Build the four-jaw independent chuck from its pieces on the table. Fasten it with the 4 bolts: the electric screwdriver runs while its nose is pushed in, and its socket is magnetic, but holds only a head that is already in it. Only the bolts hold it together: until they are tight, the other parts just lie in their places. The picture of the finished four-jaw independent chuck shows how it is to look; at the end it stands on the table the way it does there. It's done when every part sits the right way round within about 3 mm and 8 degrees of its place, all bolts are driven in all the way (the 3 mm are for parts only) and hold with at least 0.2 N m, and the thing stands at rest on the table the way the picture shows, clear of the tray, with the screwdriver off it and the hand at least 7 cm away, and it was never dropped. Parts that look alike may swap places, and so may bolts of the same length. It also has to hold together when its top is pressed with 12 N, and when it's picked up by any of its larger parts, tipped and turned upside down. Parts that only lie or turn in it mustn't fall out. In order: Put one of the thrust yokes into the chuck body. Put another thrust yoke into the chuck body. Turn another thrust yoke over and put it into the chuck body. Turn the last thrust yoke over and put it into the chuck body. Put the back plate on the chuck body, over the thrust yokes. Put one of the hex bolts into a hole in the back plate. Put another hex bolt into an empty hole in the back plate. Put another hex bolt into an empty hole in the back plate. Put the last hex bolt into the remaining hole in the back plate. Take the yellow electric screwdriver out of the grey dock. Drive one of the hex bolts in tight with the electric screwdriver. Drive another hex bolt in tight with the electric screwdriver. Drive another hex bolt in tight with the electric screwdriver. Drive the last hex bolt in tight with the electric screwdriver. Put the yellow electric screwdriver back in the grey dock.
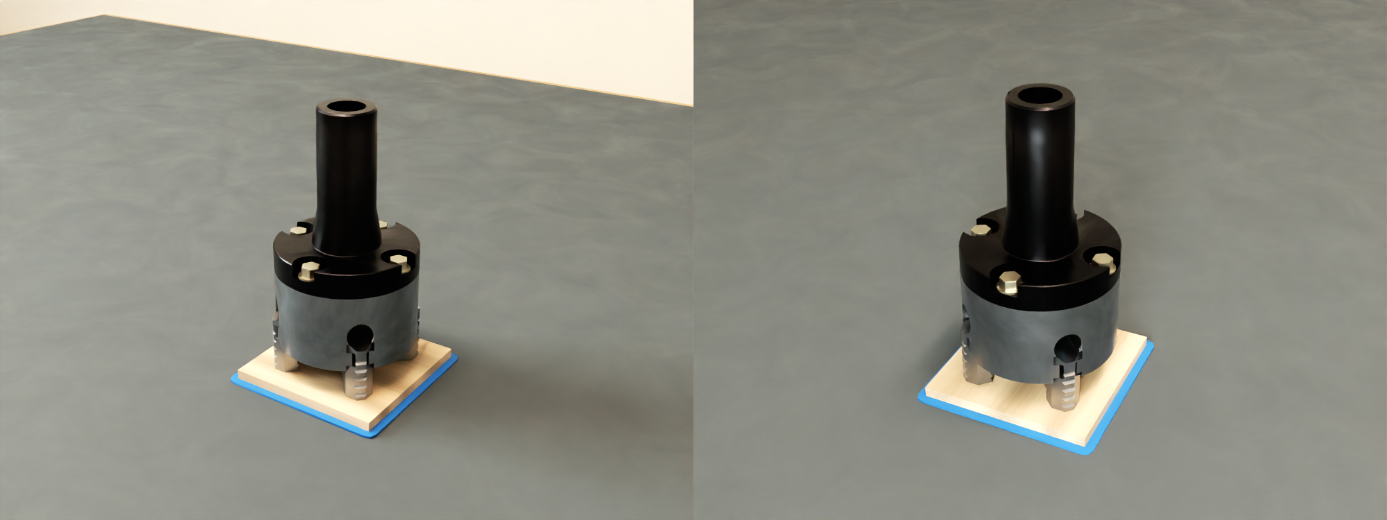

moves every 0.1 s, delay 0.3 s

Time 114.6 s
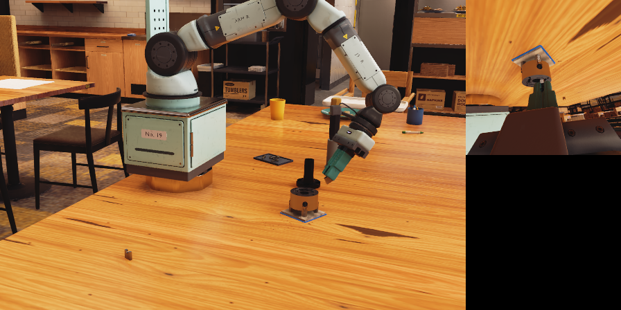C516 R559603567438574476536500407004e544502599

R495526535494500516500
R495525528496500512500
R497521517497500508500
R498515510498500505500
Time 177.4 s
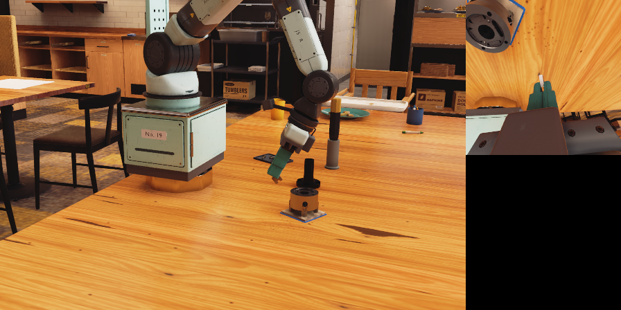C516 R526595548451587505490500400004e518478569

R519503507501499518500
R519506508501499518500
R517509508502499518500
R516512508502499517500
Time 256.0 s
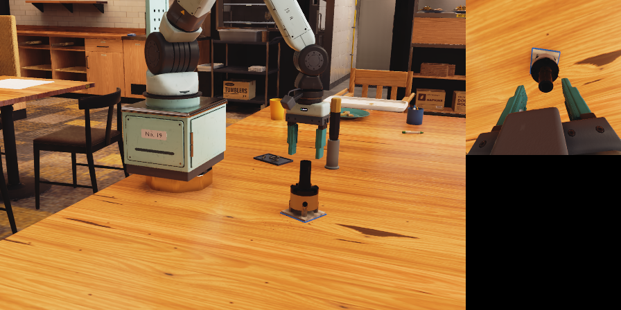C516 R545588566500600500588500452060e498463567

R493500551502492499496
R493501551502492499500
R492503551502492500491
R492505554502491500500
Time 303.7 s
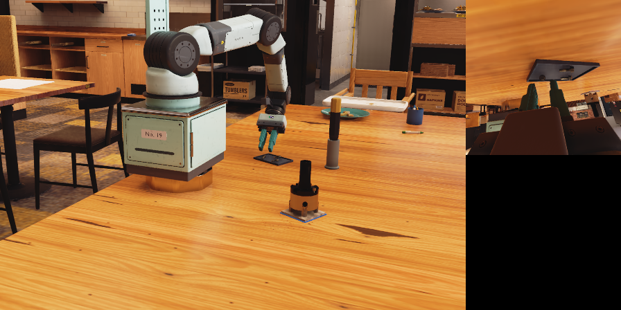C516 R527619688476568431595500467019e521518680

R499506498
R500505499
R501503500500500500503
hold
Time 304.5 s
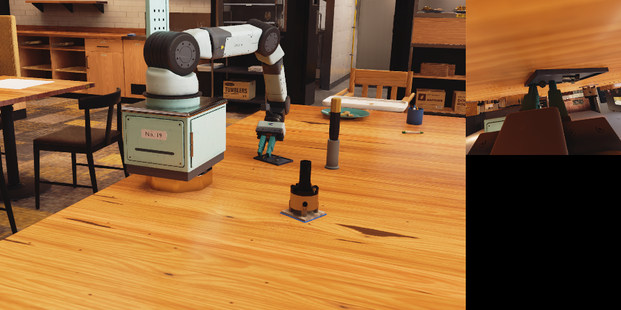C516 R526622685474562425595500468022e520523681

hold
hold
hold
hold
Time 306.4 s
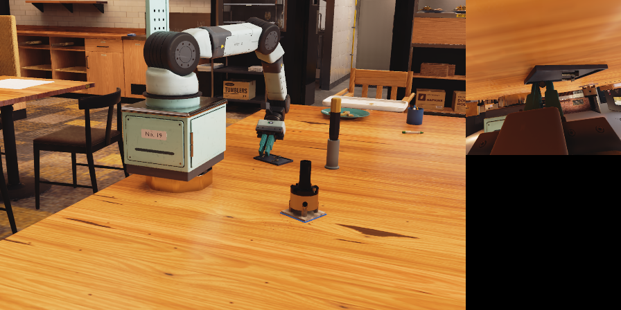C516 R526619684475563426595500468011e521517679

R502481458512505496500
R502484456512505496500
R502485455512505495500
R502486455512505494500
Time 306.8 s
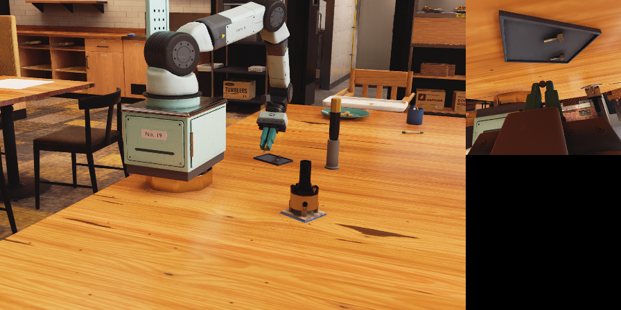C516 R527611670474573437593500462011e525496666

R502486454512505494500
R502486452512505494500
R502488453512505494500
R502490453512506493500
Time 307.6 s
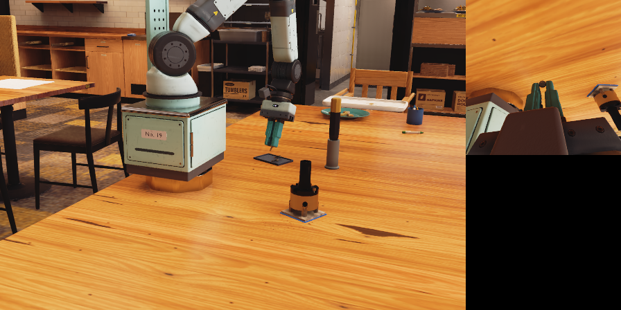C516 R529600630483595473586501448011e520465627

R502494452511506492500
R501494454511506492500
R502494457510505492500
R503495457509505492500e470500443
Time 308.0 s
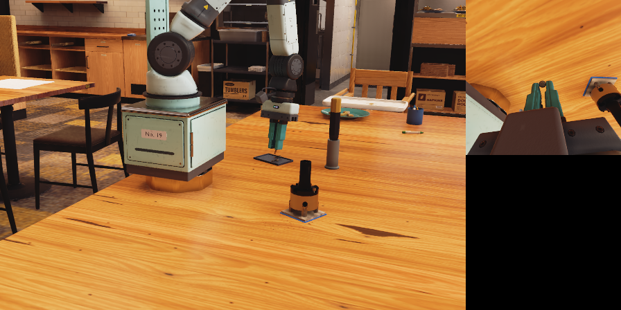C516 R530597608493599491581501442011e514459604

R503497455510505492500e466504441
R502498454510505492500
R502498454509505491500e455514440
R501500453510505490500e449520442
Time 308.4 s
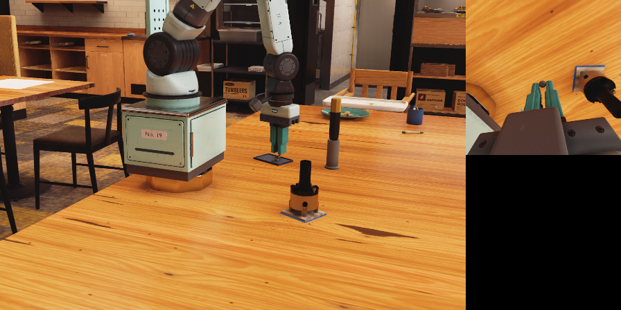C516 R532594589504600507577501436011e501459577

R501502452510505490500
R501504453510505490500
R503506461508505491500
R505507470507505493500
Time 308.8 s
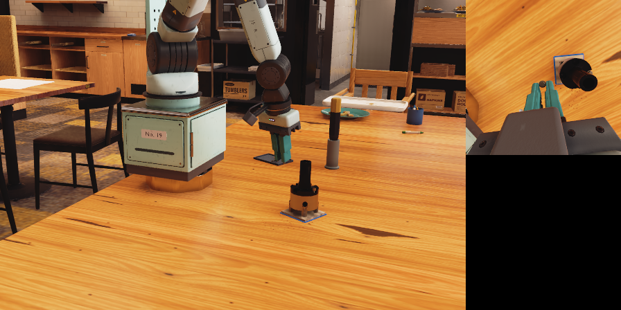C516 R533594569519596521572502430011e480467551

R507507485504503495500
R508506497
R507504503
R504502503500500500500
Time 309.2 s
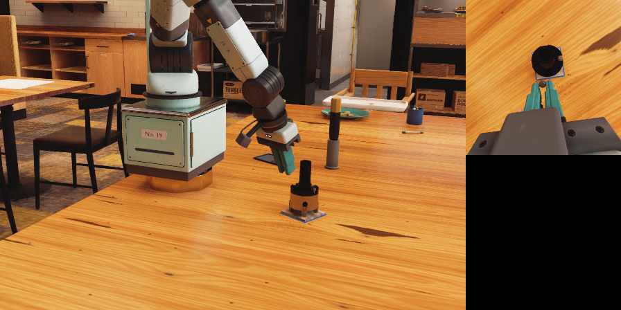C516 R534597553531590531567502426011e466480538

R501501502
hold
hold
R500500500
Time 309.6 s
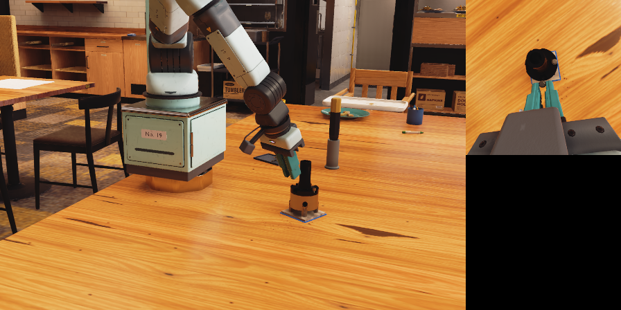C516 R537598554533589531567501426011e468481537

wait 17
R500501500
R501504501
R501507501
R502510502
R502511502
R502512502
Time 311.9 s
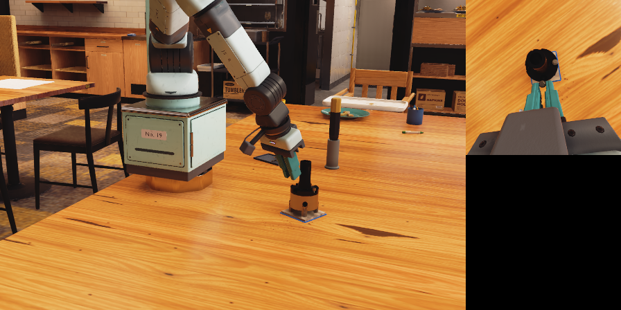C516 R537599555533589531567501426011e469482537

R502511502
R502508501
R501505500
R501504500
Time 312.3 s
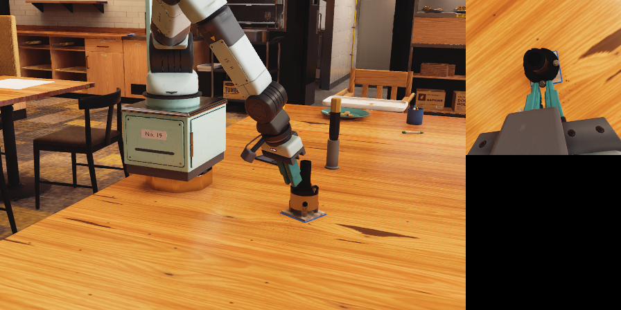C516 R538604555533589531567502426011e472486535

R501503500
R500502500
R500502500
R500502500
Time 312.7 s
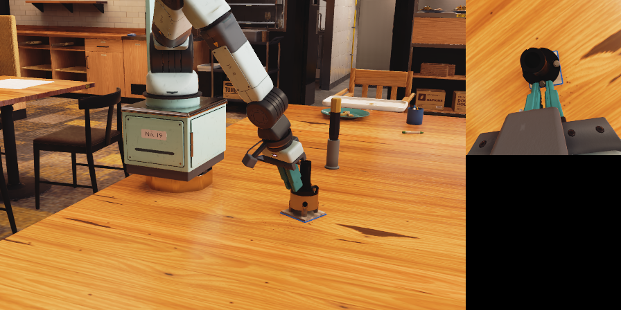C516 R538607556533589531567501426011e473487535

hold
hold
hold
hold
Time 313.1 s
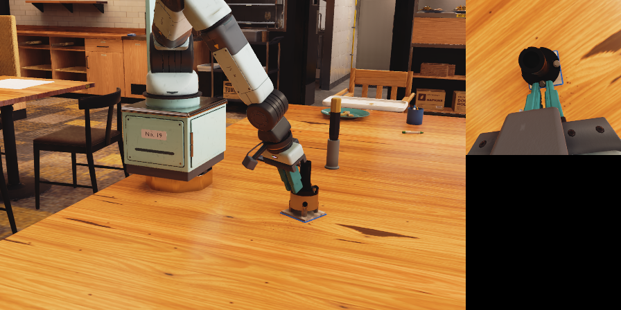C516 R538607556533589531567501426011e473488534

hold
hold
R500501501
R500503501
R500504500501500500514
R500502500501500500506
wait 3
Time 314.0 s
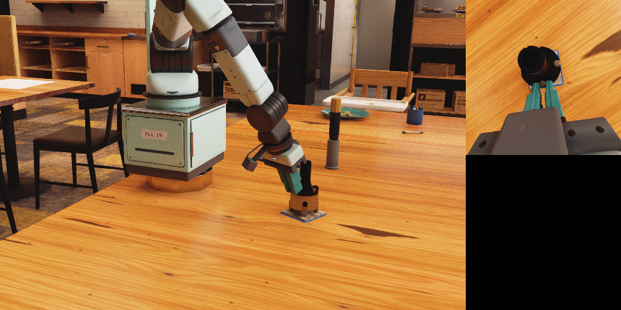C516 R538609556533589532567502426013e473489534

R499499499
R498495497500500500503
R496491495
R493488494500500500506
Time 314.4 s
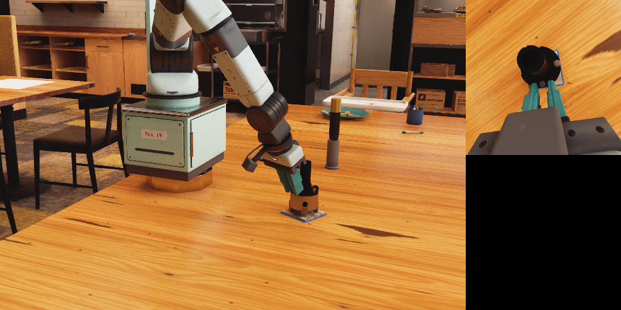C516 R538608556533589532567502426017e473489534

R492487494
R493488494
R495491495
R497494497
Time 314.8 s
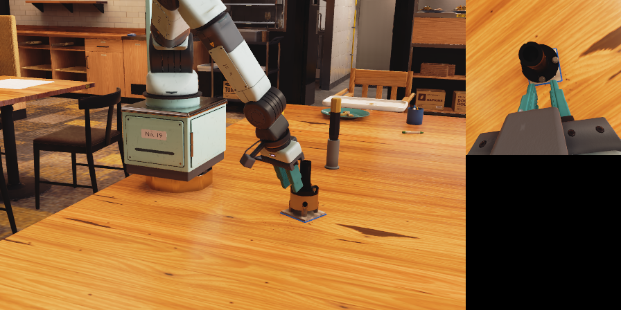C516 R536604554533589532567502426025e468485535

hold
R500500500500500500505
hold
hold
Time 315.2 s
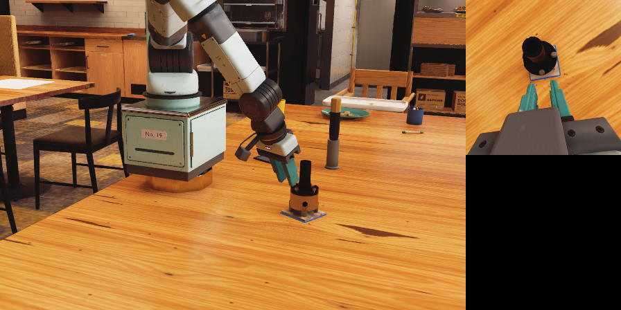C516 R534601552533589532567502426025e465484536

R500500500500500500497
hold
hold
hold
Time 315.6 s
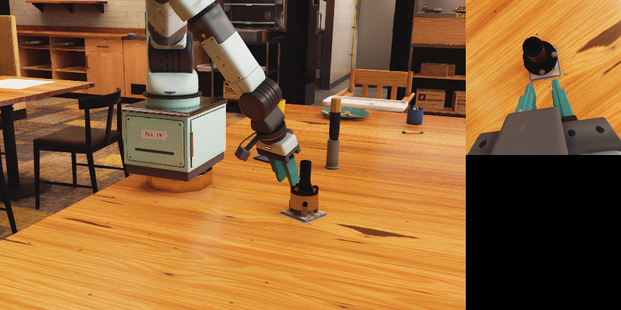C516 R534601552533589532567502426030e465484536

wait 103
R500499500
R500495502500498500500
R500489506500497500500
R500479511500494500500
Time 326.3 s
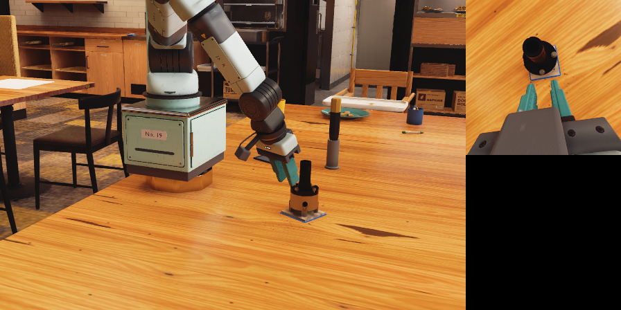C516 R534601552533589532567502426026e465484536

R501469515500491500500
R501459519500489500500
R501454522500488500500
R501454524500487500500
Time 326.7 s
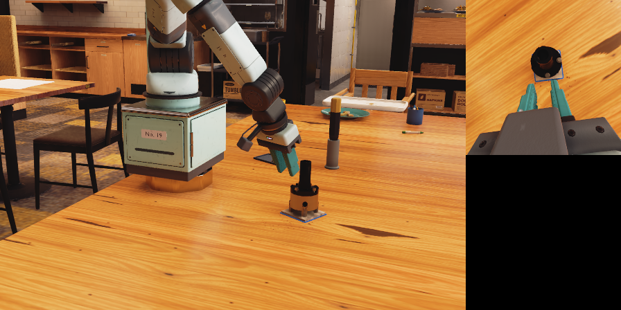C516 R535592556530589534573501432026e464478539

R501456523500486501500
R501457525500485501500
R500457528500484500504
R500460530500482500500
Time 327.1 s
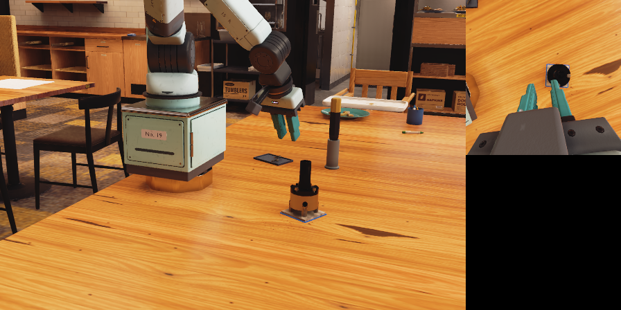C516 R535572566522590538585501447026e460466549

R500462531500481500500
R502467531500482500500
R503473530499482500500
R502478532499481500500
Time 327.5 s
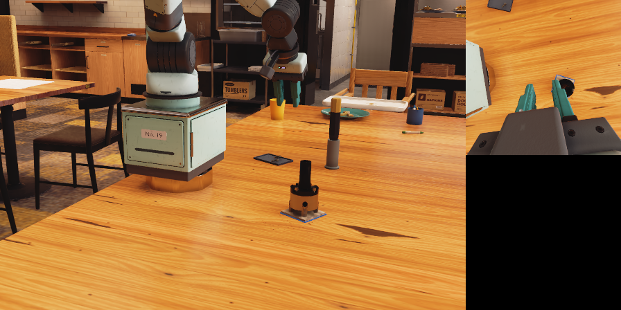C516 R535552581510590542597501474030e459458558

R501483532499482500500
R501488531499483500500
R501491532499482500505
R501494532499482500500
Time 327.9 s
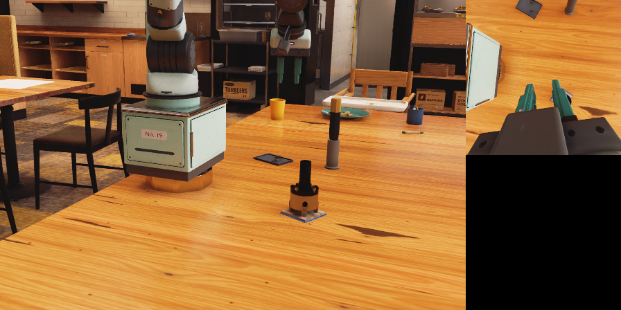C516 R535544593500591541600501498030e462455563

R501497533499482500503
R501500533498481499500
R501501530498482499500
R501503531498482499500
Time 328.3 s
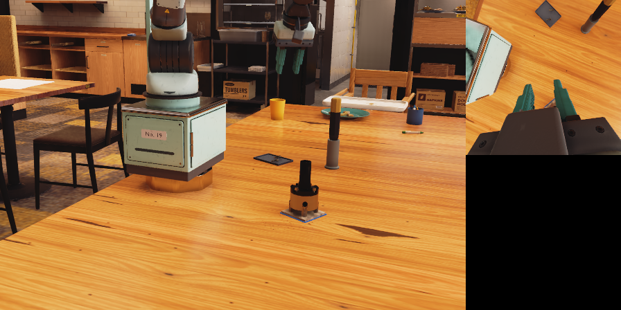C516 R535541607489592538597501526035e470454565

R501506530498482499503
R502509531498482498500
R502511531498483498504
R501514530498483498500
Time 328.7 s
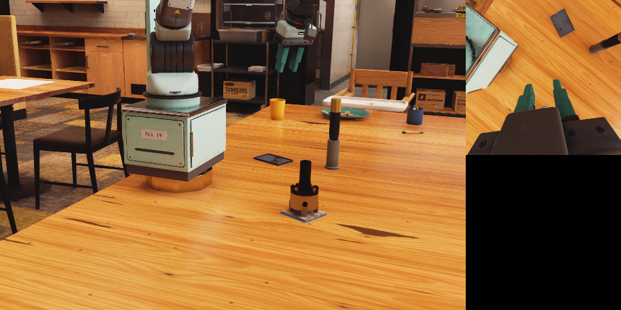C516 R536543621481593530586501551033e481455568

R500517530498482498500
R500521531498482498500
R500525532498482497500
R500529531499483497505
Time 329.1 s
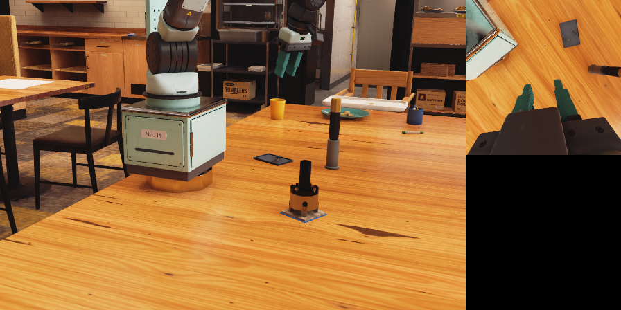C516 R536549634476595521569501573037e495458573

R500533530499483497500
R501537528499484496500
R501541529499484496500
R500543527499484496500
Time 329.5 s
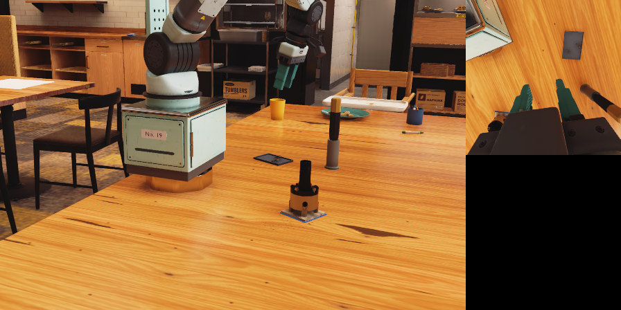C516 R536562648476596512547501588042e512464581

R500546527499485496500
R501545524499487497503
R502544522500488497500
R501545522500488496500
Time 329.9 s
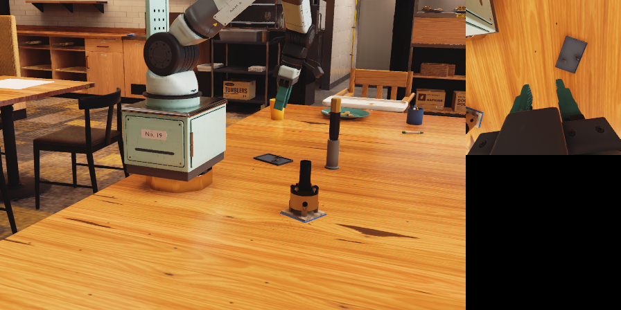C516 R536581660479598505524500597042e528474595

R500546520500488496495
R500545519500489497500
R501543517500490497500
R500536513501492497505
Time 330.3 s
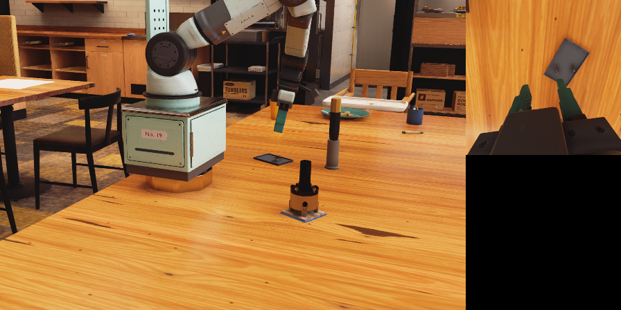C516 R536601670482598501505500600045e539487610

R500529509501495498500e508522515
R501518505500497499500
R501508502
R501502501
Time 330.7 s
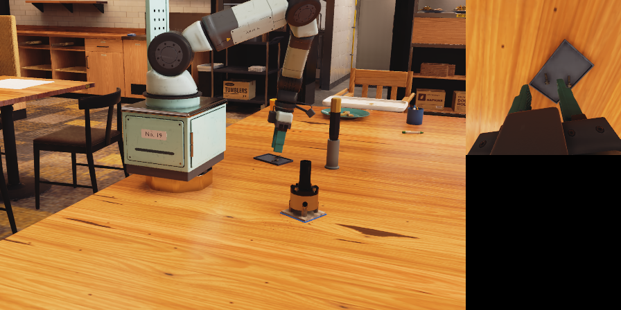C516 R536617676486599499494500600045e544499621

hold
R500500500
hold
hold
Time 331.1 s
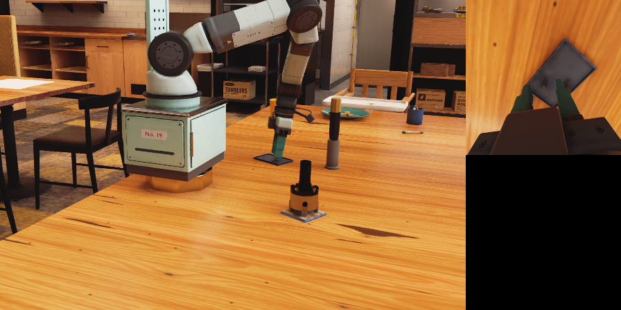C516 R536620676486599499492500600040e544501622

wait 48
R500500500500500500503
R500500500500500502500
R499500500500500504493
R498501500500501507500
R498501500499501511485
R497500499499501514500
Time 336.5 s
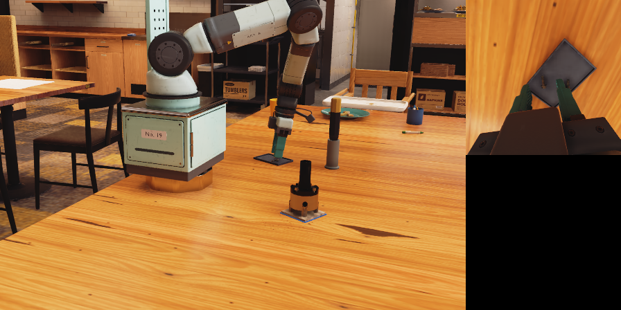C516 R536620676483599499492500600043e545502621

R496501499499501516495
R496501500500500516500
R497502500500500513497
R498503500499500509500
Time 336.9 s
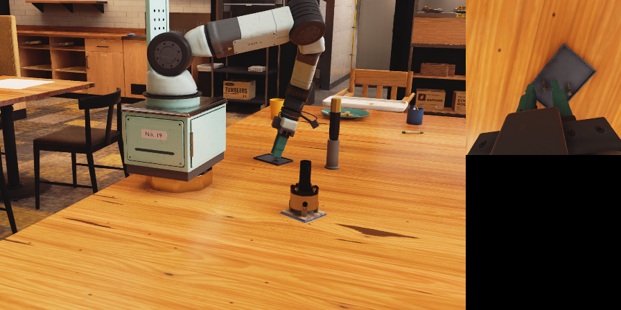C516 R535620676464593498494500600023e548512616

R499504500499500505500
R500505500
R501505500
R500504500
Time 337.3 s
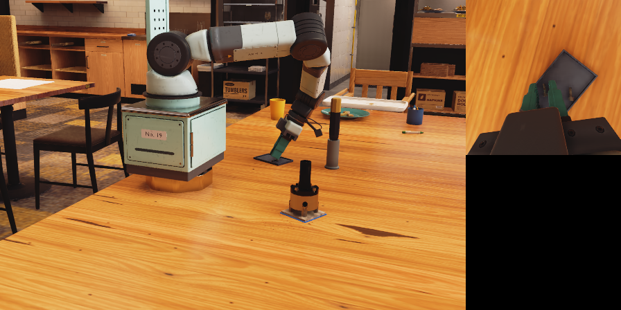C516 R534621676451587497494500600020e549520614

R500503500500500500503
hold
hold
R500500500500500500477
